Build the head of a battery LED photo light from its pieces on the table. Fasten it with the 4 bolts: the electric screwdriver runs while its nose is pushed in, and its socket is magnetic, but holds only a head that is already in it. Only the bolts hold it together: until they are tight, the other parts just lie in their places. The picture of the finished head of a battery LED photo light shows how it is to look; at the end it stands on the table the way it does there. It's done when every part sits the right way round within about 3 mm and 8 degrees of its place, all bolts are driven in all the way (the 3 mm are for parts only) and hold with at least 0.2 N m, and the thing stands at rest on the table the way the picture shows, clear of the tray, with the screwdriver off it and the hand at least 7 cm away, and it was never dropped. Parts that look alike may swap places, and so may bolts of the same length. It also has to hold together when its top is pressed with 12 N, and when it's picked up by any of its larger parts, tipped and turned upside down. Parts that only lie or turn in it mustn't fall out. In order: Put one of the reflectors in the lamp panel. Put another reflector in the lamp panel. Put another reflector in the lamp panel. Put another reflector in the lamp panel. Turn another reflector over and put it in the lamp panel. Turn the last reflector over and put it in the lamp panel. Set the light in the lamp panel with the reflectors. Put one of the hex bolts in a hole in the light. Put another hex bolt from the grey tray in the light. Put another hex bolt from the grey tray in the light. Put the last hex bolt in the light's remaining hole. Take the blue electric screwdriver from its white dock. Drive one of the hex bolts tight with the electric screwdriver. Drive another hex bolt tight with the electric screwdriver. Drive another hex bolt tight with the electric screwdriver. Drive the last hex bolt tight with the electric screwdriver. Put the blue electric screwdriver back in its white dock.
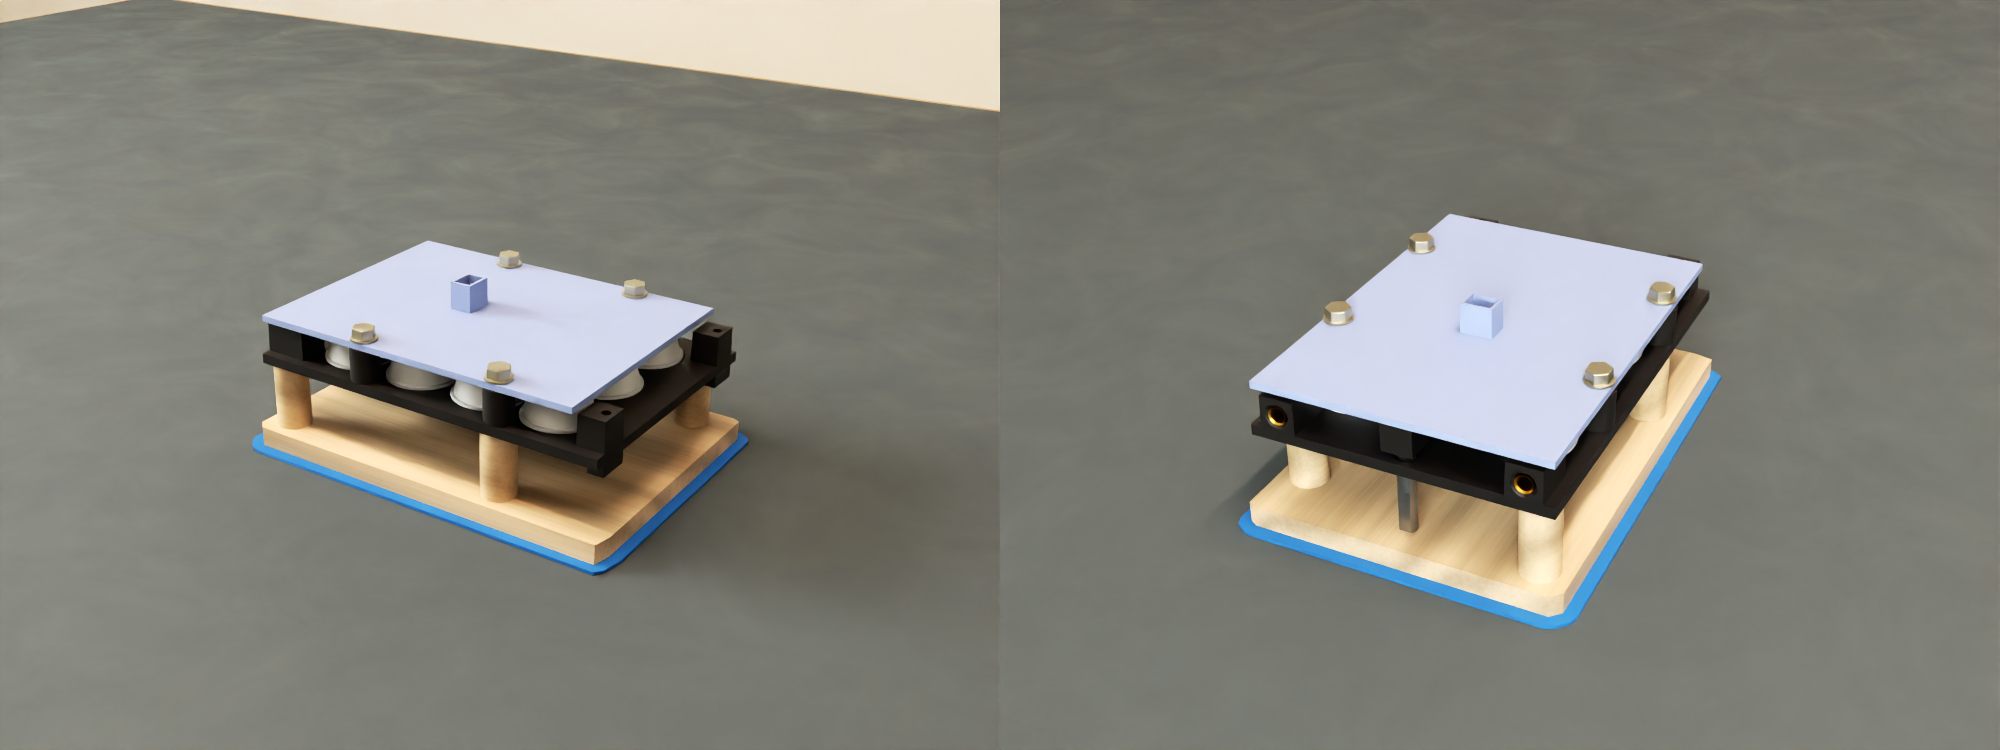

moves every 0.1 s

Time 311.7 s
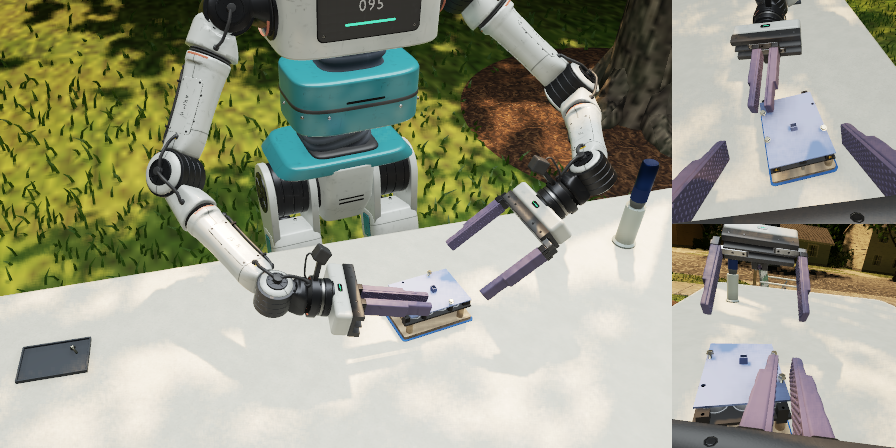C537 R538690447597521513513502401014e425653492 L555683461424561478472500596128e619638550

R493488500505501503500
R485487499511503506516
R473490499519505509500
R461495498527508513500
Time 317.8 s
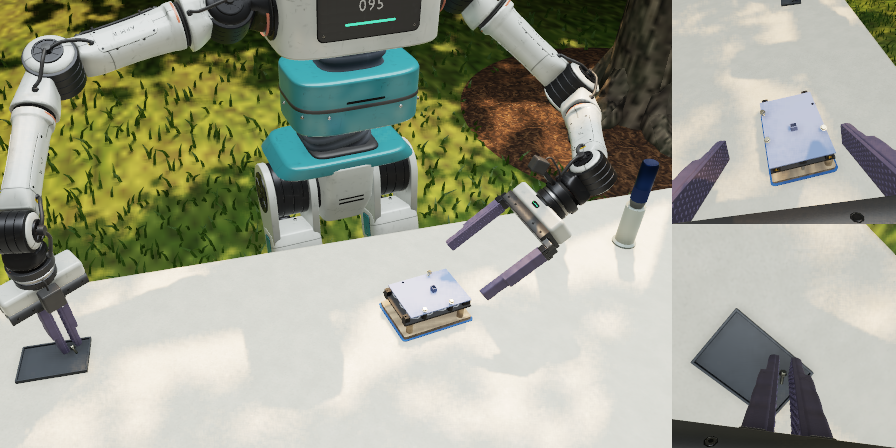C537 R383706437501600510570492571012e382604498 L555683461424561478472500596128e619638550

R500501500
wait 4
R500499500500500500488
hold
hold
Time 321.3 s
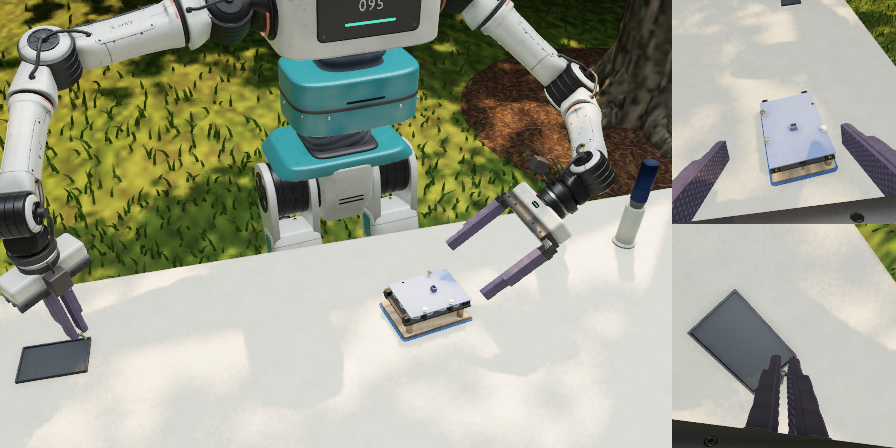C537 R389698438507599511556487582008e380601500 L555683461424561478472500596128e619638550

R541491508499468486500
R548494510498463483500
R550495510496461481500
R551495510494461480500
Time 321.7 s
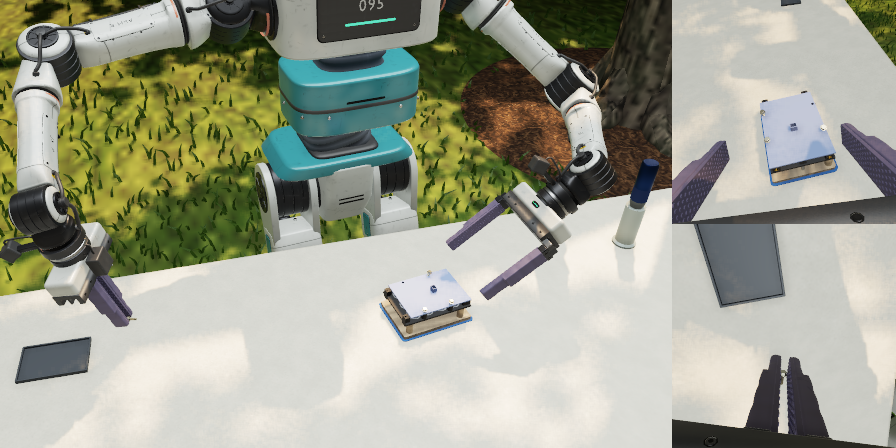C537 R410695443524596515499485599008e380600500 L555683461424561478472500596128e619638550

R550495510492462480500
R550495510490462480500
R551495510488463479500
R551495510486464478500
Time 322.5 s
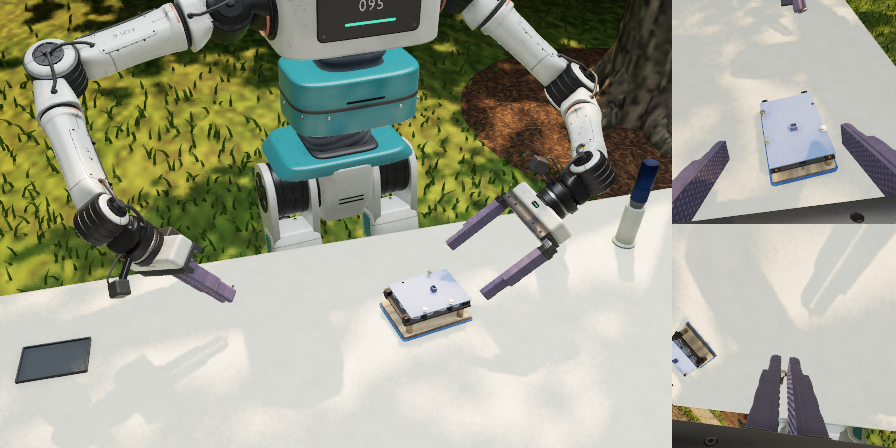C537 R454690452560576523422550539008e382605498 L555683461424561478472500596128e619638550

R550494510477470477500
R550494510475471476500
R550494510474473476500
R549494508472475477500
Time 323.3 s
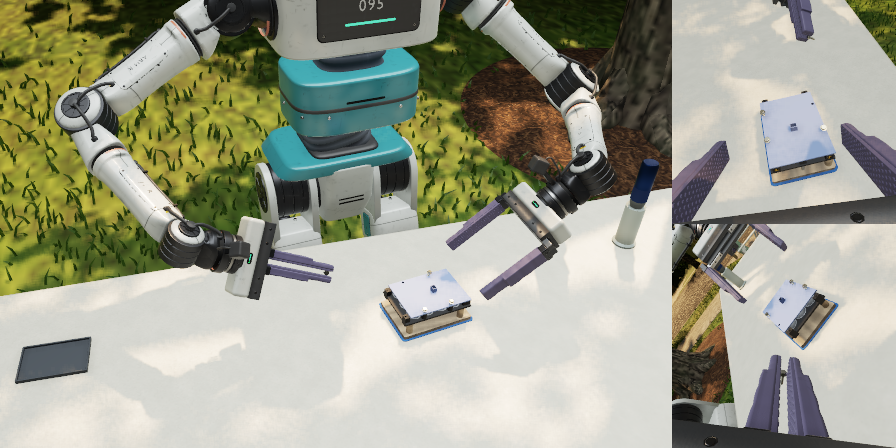C537 R498684460586543526483573434008e391625494 L555683461424561478472500596128e619638550

R548493509466484476500
R548493510465486476500
R547494509466489476500
R544495509467491478500
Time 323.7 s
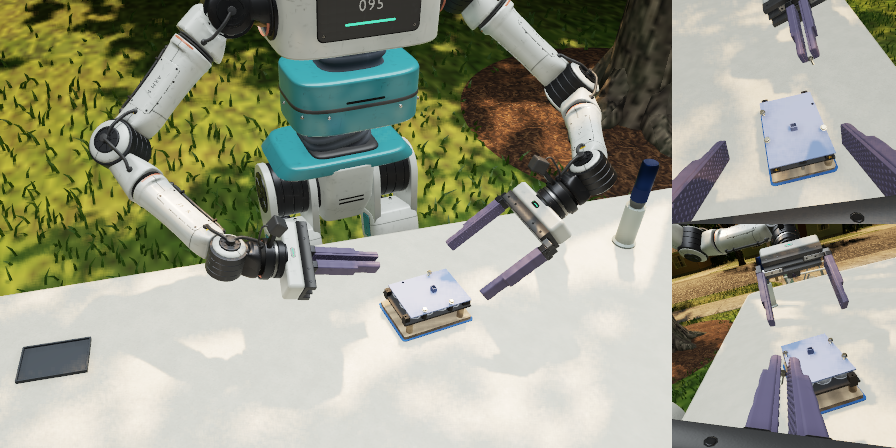C537 R519681464594524526519530406008e402641496 L555683461424561478472500596128e619638550

R537501508472493482500
R527507505479496486500
R516512503487498491500
R507515502494499496500
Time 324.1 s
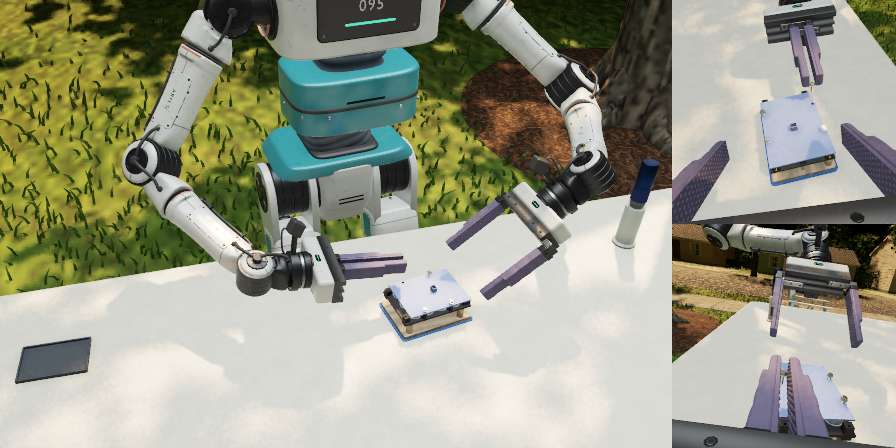C537 R529684466596513526527499404008e413652499 L555683461424561478472500596128e619638550

R502513500498500499500
R500509500
hold
R500501500
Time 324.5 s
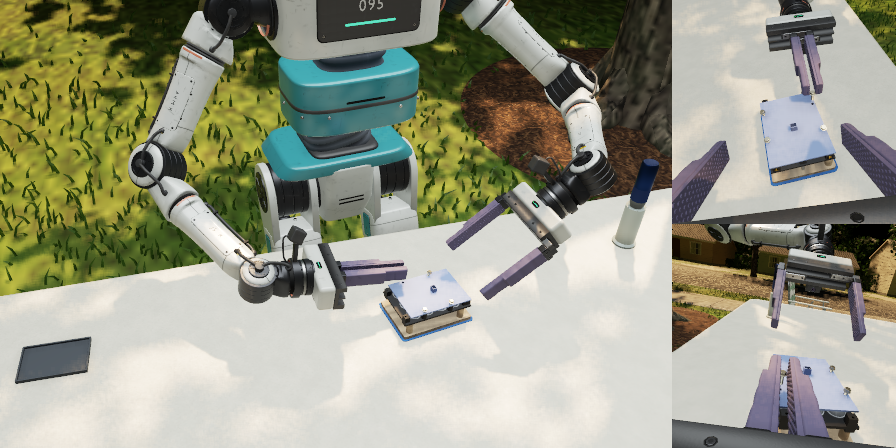C537 R529688466596513526527498404008e415654500 L555683461424561478472500596128e619638550

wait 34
R500501500
R500502500500500501500
R501503501
R501504501
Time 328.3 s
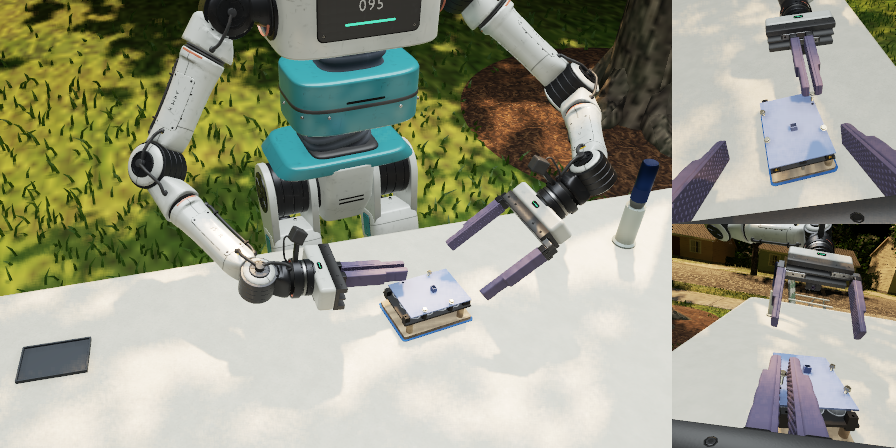C537 R529688466595514526527498404008e415654500 L555683461424561478472500596128e619638550

R500504501
R500503500
R500503500
R500503500
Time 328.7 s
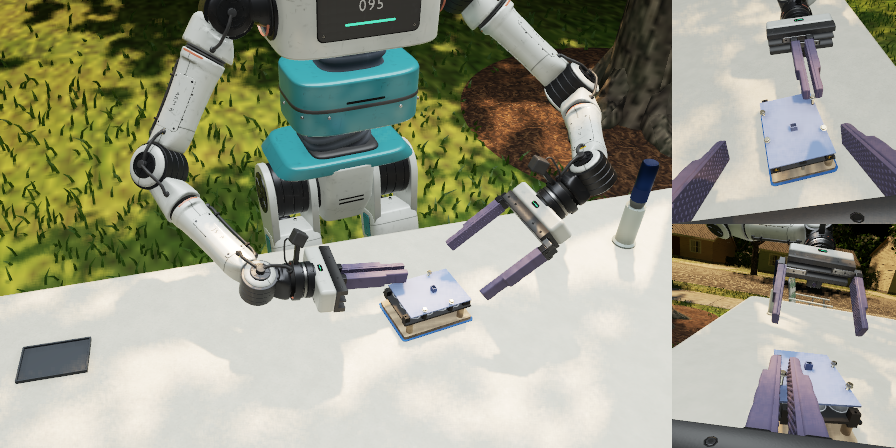C537 R529690466596514526527498404008e416654500 L555683461424561478472500596128e619638550

R500502500
R500502500
R500503500
R500503500
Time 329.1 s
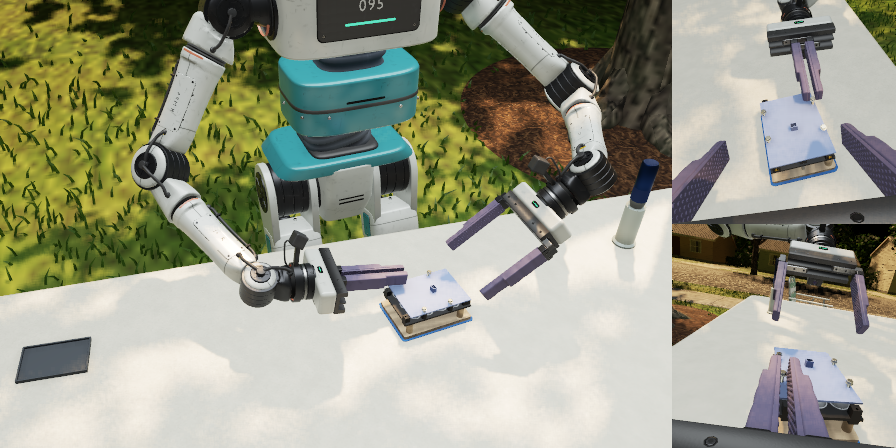C537 R529691466595514526527498404008e417654500 L555683461424561478472500596128e619638550

R500502500
R500502500
hold
hold
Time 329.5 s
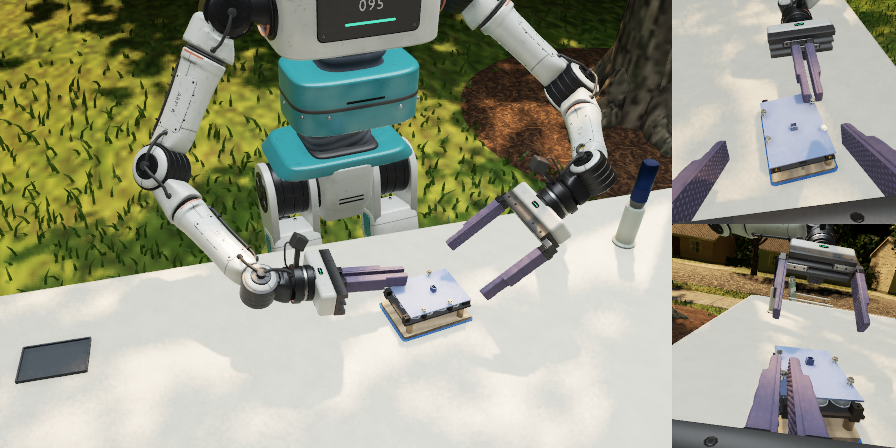C537 R530692466596514526527498404008e417655500 L555683461424561478472500596128e619638550

hold
hold
Re500503503
hold
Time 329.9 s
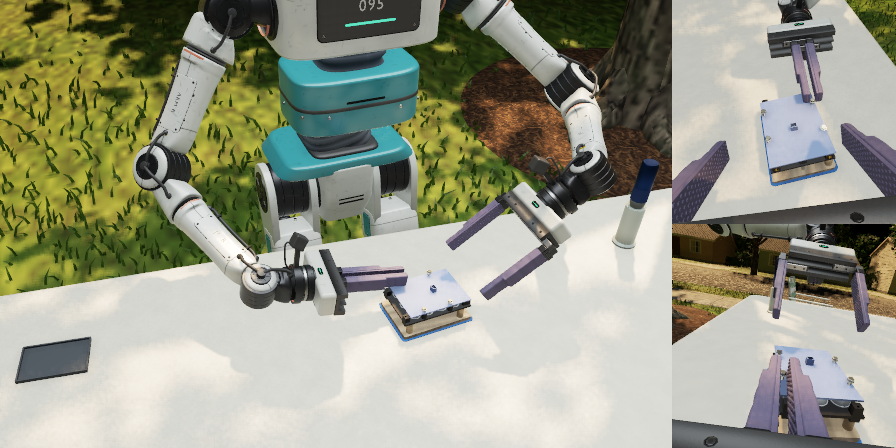C537 R530692466596514526527498404008e417655501 L555683461424561478472500596128e619638550

hold
hold
hold
hold
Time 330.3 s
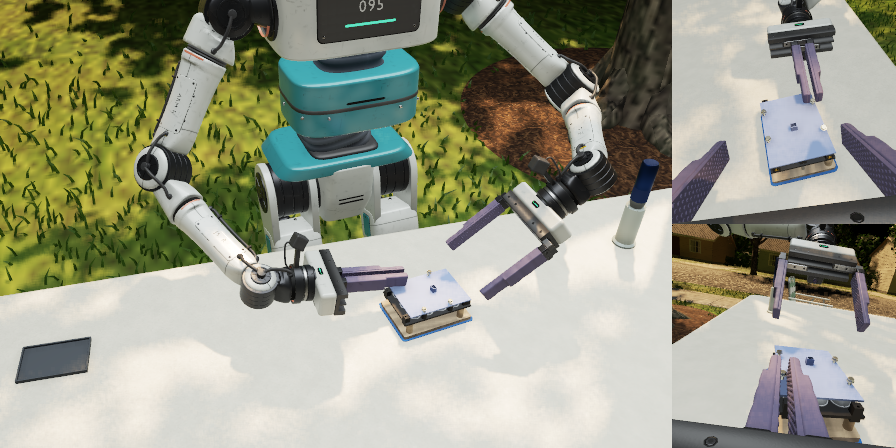C537 R530692466596514526526498404008e417656501 L555683461424561478472500596128e619638550

hold
hold
hold
hold
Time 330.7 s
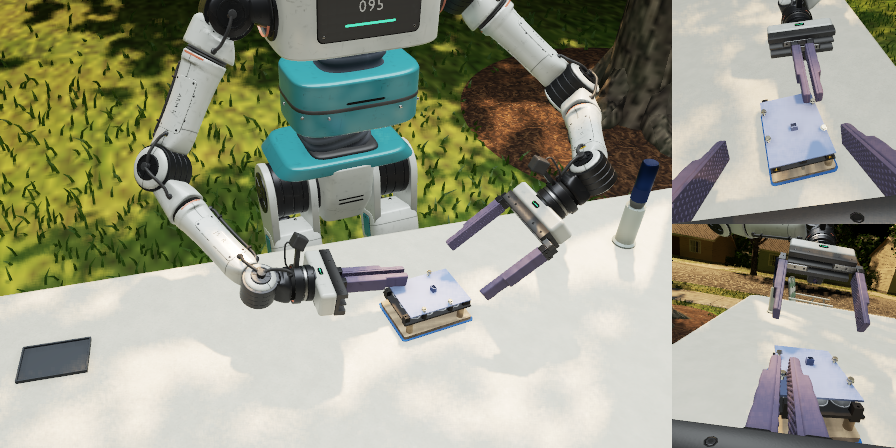C537 R530692466596514526527498404008e417656501 L555683461424561478472500596128e619638550

hold
hold
hold
hold
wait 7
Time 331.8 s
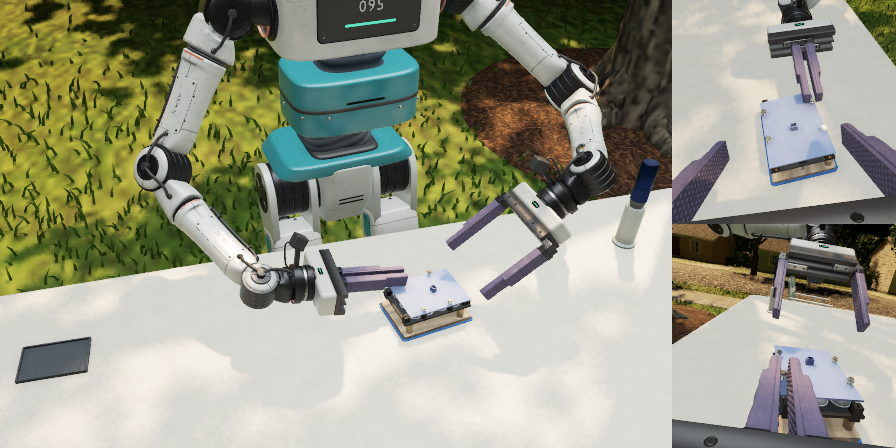C537 R530692466596514526527498404008e417656501 L555683461424561478472500596128e619638550

hold
hold
hold
hold
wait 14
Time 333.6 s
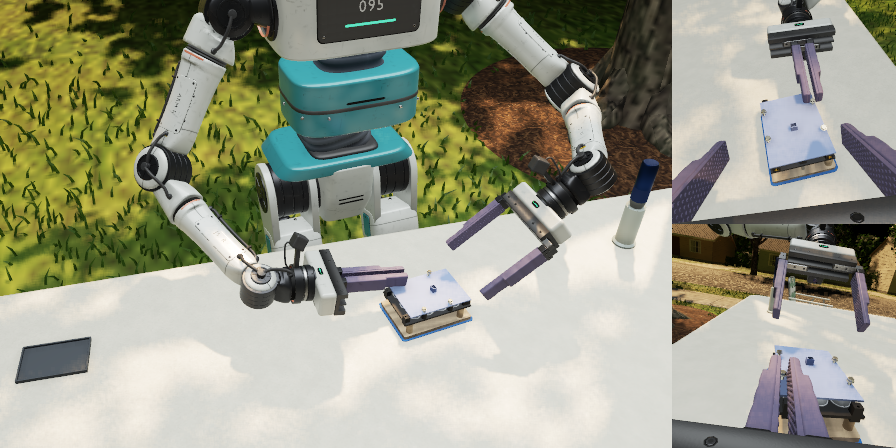C537 R530692466596514526527498404008e417656501 L555683461424561478472500596128e619638550

hold
hold
hold
hold
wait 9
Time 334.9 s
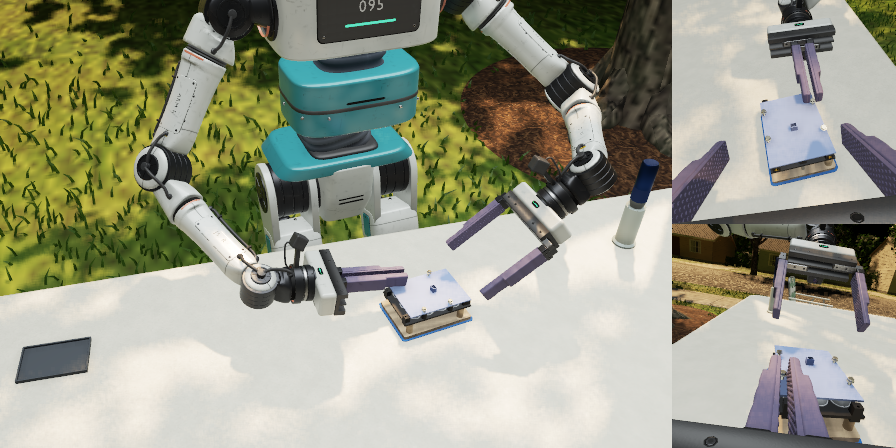C537 R530692466596514526527498404008e417656501 L555683461424561478472500596128e619638550

hold
hold
hold
hold
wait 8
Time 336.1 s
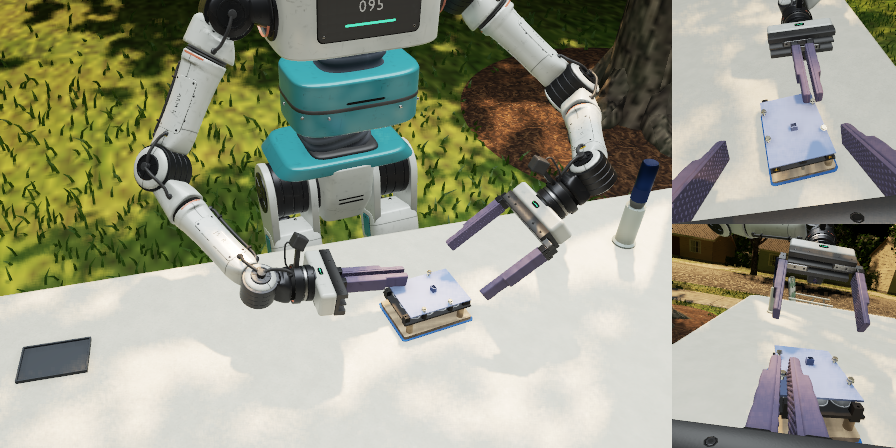C537 R530692466596514526527498404008e417656501 L555683461424561478472500596128e619638550

hold
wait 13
R500500500500500501515
R500500500500500501506
hold
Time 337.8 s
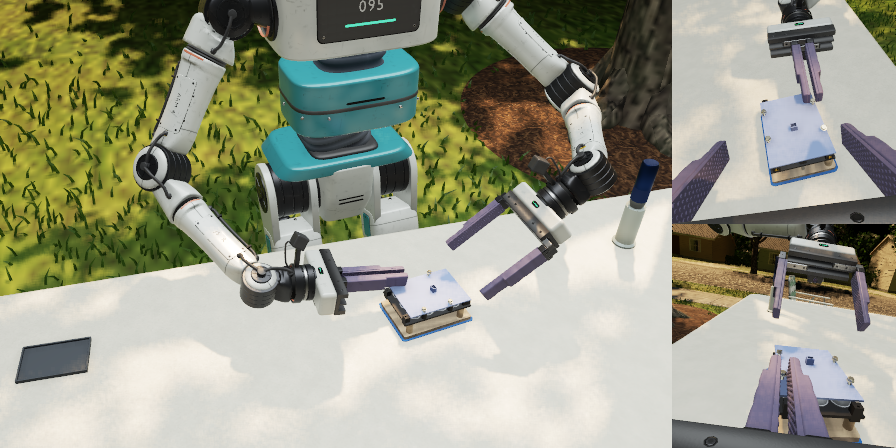C537 R530692466595515526526498404009e417655501 L555683461424561478472500596128e619638550

hold
R500500500
hold
L500499501500500500460
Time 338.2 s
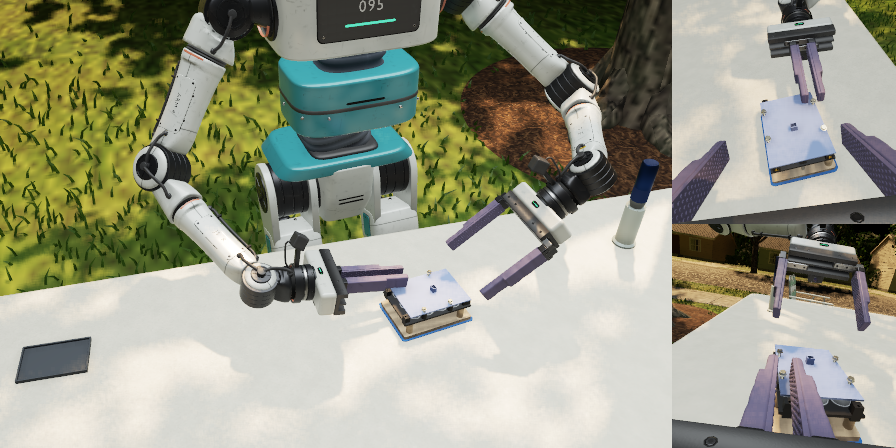C537 R530692466595515526527498404014e417655501 L555683461424561478472500596128e619638550

R500497500 L500496505500500500460
R500493499 L501491511500499500460
R501487497499499502500 L502484520
R504482495498498505492 L503477529500498500460
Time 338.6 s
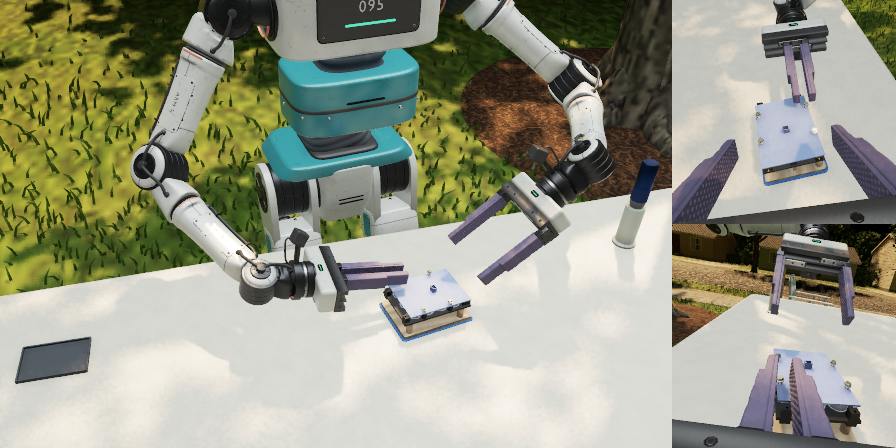C537 R530689466595516526527498404014e416654500 L556679466425562477471501596096e622636555

R507481490497495511500 L504472535500498501468
R508483485496494515500 L506470539500498501500
R508492484495494516500 L512472538500497501500
R507502486496495514500 L520476535500496501500
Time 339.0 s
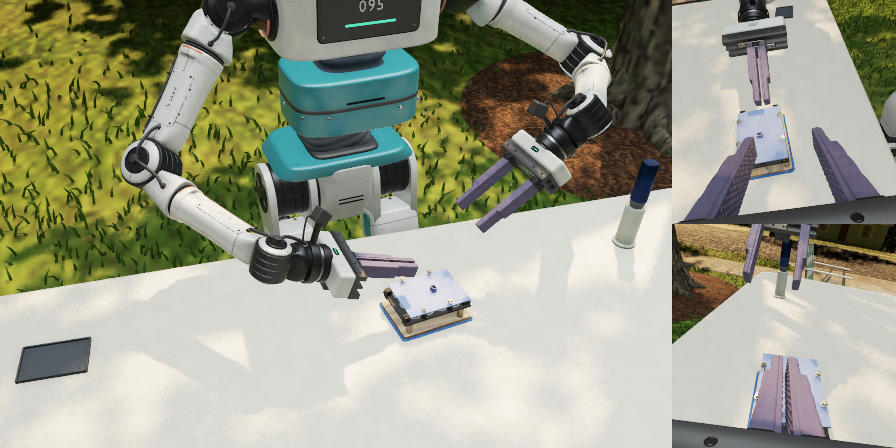C537 R533682461587536532535499406002e417645487 L559667482426561473466501594064e631628572

R505511491498497509500 L530483532500495501500
R502516496499499504500 L537489530500494501500
R500514500 L542491529499493501500
R500509500 L544492527499493501500
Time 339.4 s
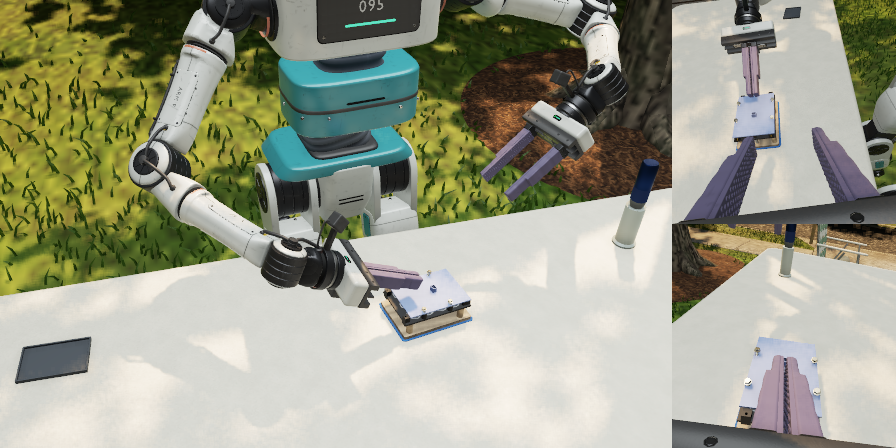C537 R534688458583544534538500408002e422645483 L575661496429561465457502590064e636611593

L545493527500493502500
L545493526500493502500
L545492526499492501500
L545491526499492501500e489455515
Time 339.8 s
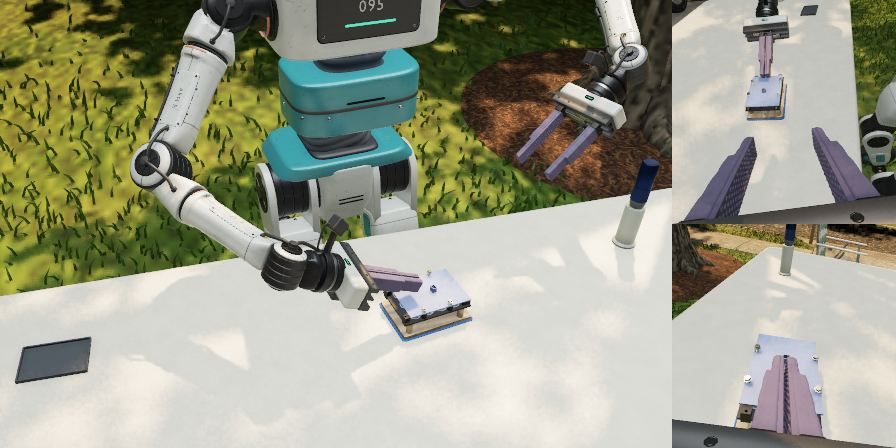C537 R534689458583544534538500407002e422645484 L594657507432559456446501584064e634584604

L545491526499493502500
L545492527499493502500
L545493527499493502500
L545493527499493502500
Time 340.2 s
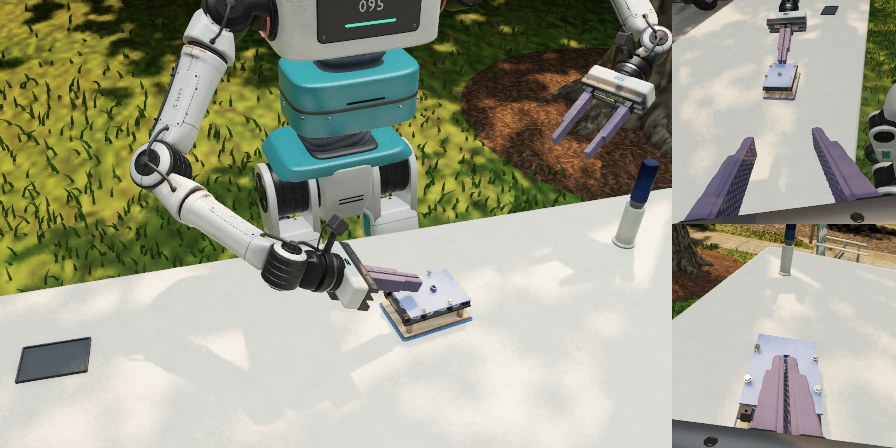C537 R534689458583544534538500407002e422645484 L615654519437556447437502577064e629573609

L544494527499493502500
L544496525499493502500
L544500519499493502500
L544505512500494501500
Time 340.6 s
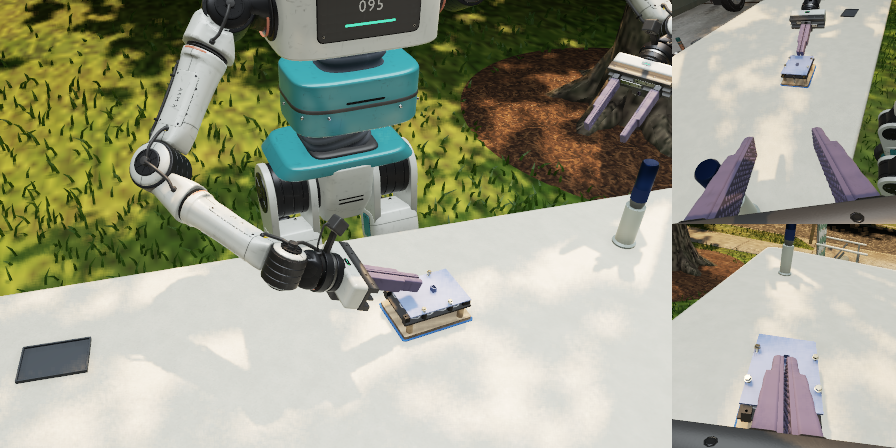C537 R534689458583544534538500407002e422645484 L634652530442553439428501570064e628572611

L544514502500495501500
L542522493500496501500
L539527486499497501500
L534528482500497501500
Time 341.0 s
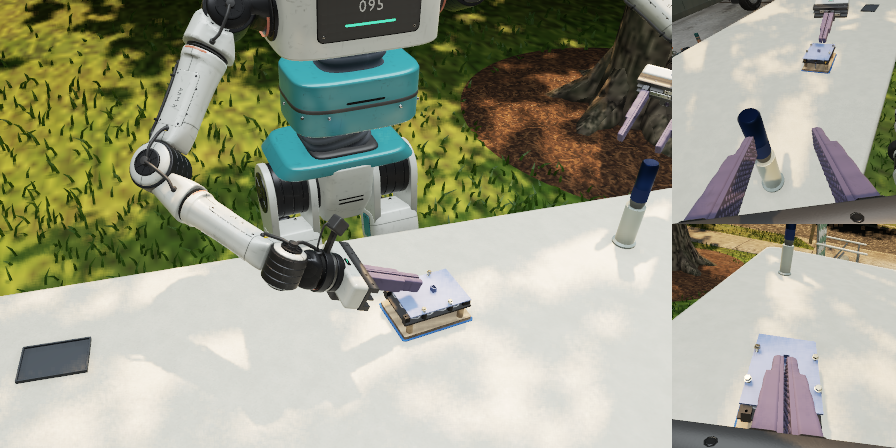C537 R534689458583544534538500407002e422645484 L651658529444552436425501566064e634588605

L521526479
L507523478500498500500
L495518479
L489514483
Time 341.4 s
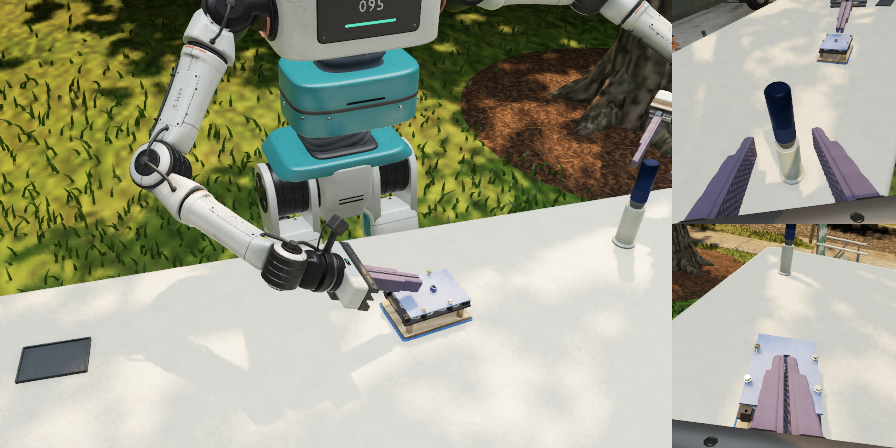C537 R534689458583544534538500407002e422645484 L658669520445551434423500564064e636602598

L490510488
L494506493
L497503496
L499501499
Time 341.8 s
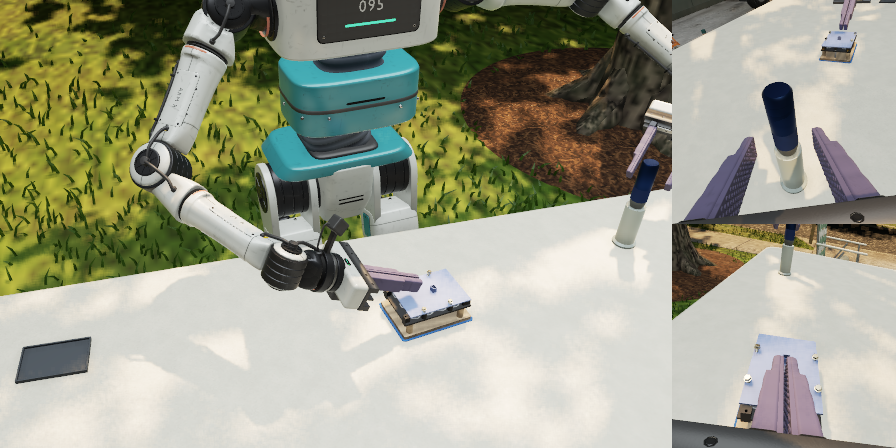C537 R534689458583544534538500407002e422645484 L655672516446551434423500563064e636603598

hold
hold
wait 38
R500503501
R500508501
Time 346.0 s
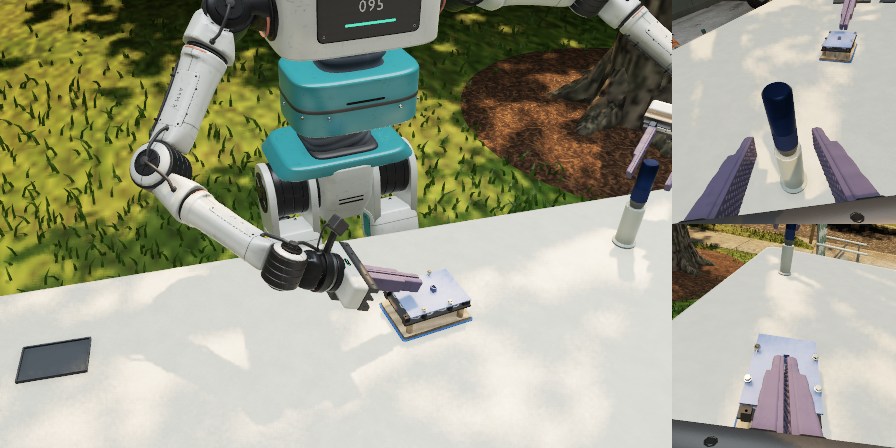C537 R534689458583544534538500407002e422645484 L655672516446552434423500563064e636603598

R500512500
R500512500499500500500
R500511500
R499510500
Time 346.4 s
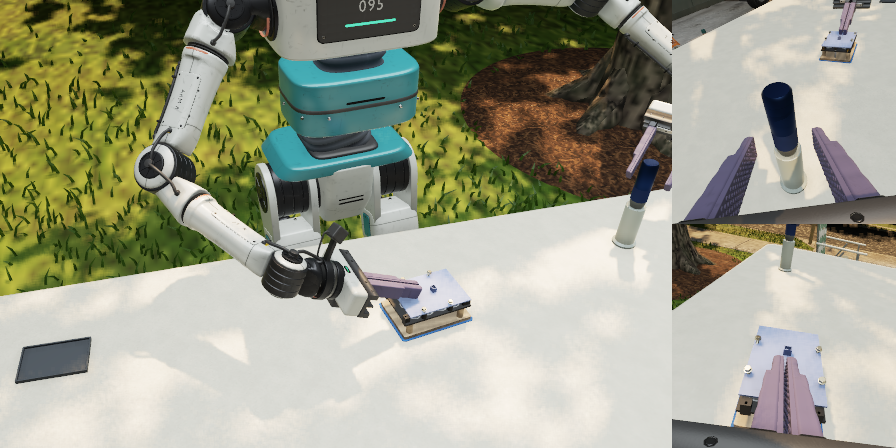C537 R535693458584543534538499407002e424647485 L655672516446551434423500563064e636603598

hold
R498508501
hold
hold
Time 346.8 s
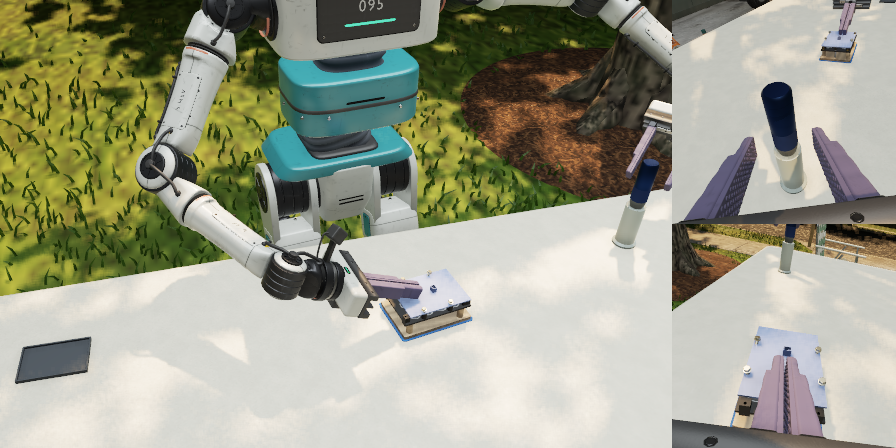C537 R535693458584542534538498407002e424647485 L655672516446551434423500563064e636603598

hold
hold
hold
hold
